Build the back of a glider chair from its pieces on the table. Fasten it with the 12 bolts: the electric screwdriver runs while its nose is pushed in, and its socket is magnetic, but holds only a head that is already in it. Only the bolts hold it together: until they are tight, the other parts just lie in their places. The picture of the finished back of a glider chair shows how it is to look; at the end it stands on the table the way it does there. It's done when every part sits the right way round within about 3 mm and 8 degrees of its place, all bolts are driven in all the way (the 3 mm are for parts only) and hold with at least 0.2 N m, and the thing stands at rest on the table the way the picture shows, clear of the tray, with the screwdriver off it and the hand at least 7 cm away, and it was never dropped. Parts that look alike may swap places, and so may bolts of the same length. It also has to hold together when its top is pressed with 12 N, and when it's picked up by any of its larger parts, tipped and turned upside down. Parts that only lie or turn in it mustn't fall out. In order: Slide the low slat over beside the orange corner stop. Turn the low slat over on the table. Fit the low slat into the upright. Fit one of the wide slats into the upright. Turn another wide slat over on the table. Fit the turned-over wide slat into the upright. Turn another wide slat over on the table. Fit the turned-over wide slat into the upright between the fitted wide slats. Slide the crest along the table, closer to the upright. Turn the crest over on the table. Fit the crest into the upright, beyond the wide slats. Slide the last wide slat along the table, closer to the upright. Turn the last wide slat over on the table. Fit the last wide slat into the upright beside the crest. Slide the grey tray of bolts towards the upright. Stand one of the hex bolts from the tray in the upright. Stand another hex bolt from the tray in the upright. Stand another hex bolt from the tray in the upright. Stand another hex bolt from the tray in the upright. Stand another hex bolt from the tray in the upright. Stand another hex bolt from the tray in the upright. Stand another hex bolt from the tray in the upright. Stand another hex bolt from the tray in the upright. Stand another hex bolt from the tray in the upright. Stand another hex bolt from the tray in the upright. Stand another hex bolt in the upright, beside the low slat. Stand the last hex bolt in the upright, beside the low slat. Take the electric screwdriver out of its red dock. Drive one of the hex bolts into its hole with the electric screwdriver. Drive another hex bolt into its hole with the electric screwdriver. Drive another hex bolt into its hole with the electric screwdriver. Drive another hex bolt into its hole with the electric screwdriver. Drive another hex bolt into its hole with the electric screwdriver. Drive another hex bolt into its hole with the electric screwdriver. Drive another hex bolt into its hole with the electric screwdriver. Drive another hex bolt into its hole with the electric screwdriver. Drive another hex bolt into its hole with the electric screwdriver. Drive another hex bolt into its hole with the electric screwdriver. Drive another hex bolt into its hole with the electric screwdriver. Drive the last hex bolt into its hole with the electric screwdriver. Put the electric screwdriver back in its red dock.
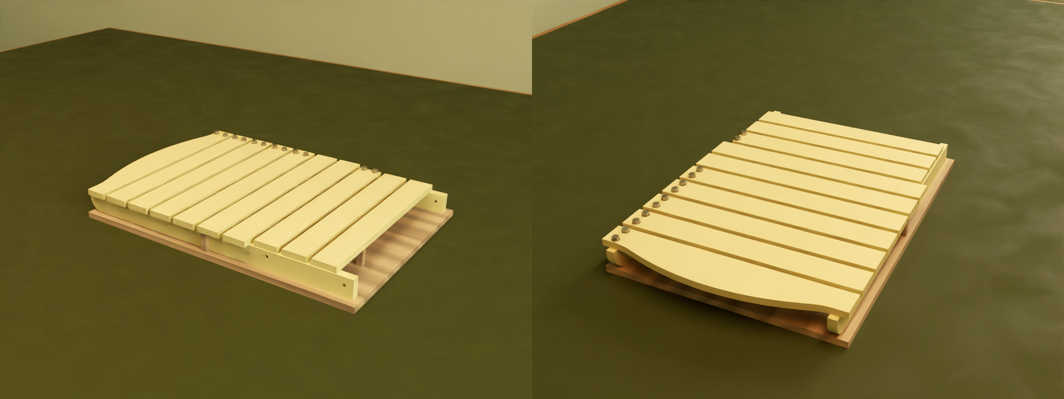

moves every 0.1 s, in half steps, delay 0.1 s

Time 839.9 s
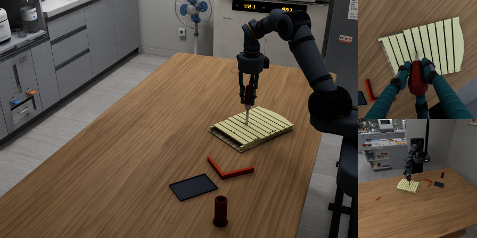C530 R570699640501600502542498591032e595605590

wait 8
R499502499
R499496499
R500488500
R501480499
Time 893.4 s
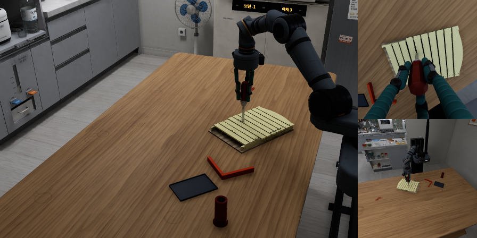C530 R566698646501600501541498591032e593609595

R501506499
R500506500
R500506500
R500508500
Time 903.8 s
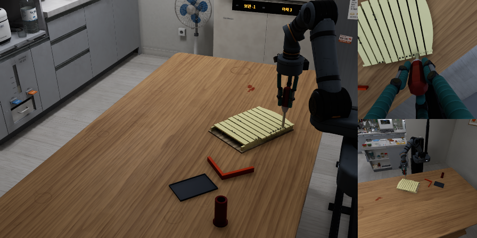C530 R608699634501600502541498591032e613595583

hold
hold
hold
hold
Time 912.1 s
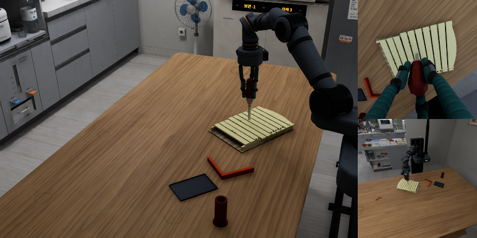C530 R570695646504600498541500591032e594609596

R487506501
R497502497501500501500
R500500500
hold
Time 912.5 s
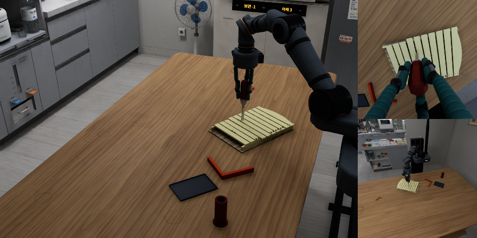C530 R566696646501600502542498591032e593609595

hold
hold
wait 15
R501498501
R498500504
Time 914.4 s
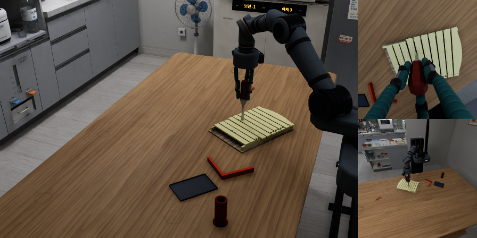C530 R566696646501600502542498591032e593609595

R496502507
R494502508
R494502508
R494504505
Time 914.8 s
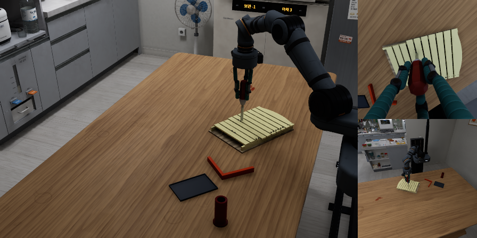C530 R565697648501600502542498591032e592611596

R497506503
R499504501
R500502500
R500504500
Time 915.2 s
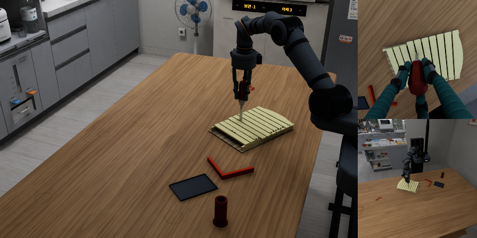C530 R565698649501600502542498591032e592612597

R500506500
R499510501
R499510501
R499510501
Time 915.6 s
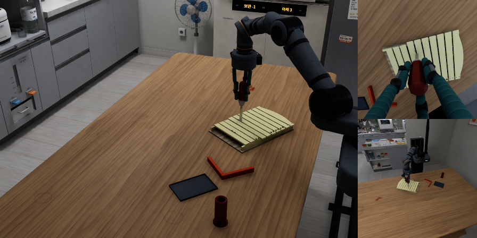C530 R565699649501600502542498591032e592612597

hold
R500508500
hold
hold
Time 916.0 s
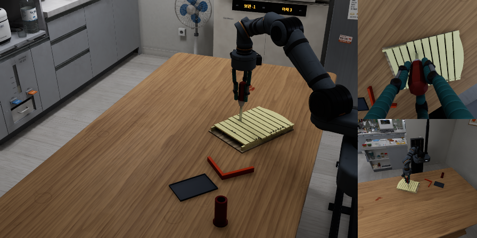C530 R564699649501600502541498591032e591612597

hold
hold
hold
hold
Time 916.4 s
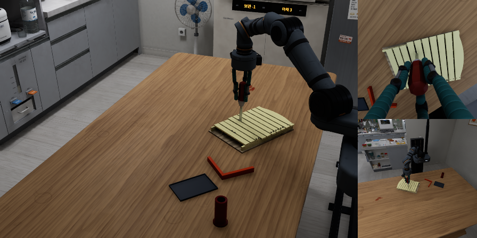C530 R564699649501600502542498591032e591612597

hold
hold
hold
hold
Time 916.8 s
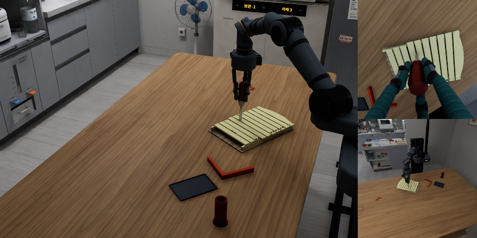C530 R564699649501600502541498591032e591612597

R500504497
R500500497
R500492500
R500486500
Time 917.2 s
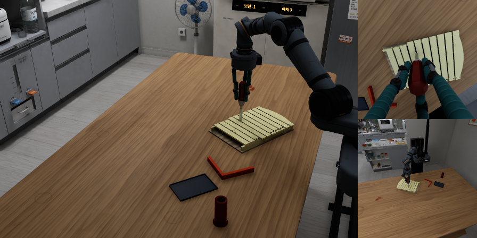C530 R564699649501600502542498591032e591612597

R500476500
R503470497
R516472496
R530478494
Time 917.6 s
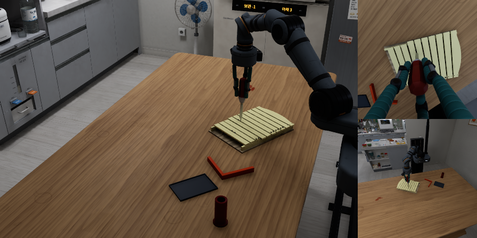C530 R565694648501600502541498591032e592611596

R551484487
R570490481
R580494480
R583496480
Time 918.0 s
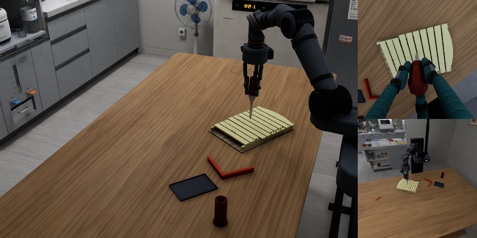C530 R577692646501600502541498591032e598604592

R584500481
R584502481
R585502480
R584502481
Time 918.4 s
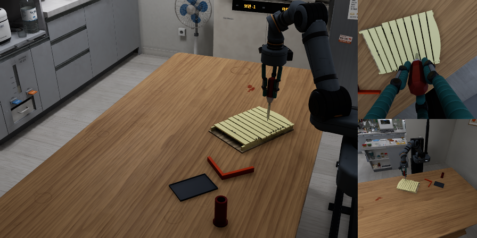C530 R595692642501600502542498591032e607598587

R573502484
R558504486
R534504490
R516504496
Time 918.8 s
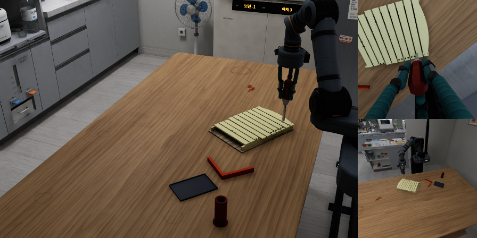C530 R610693638501600502542498591032e615594584

R504502499
hold
hold
hold
hold
